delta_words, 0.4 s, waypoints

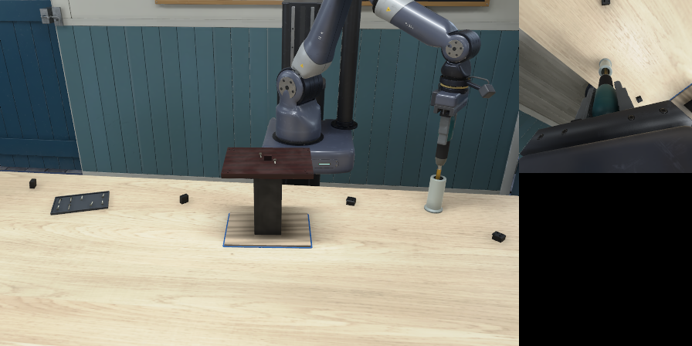R 463 442 1129, 0 100 0, -60 0 -80, 35. Base. Camera 649, 0 43 90, 100 1 0

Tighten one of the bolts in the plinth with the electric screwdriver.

R left 5 up 65 near 2 tipaway 0 close 35 B500500500
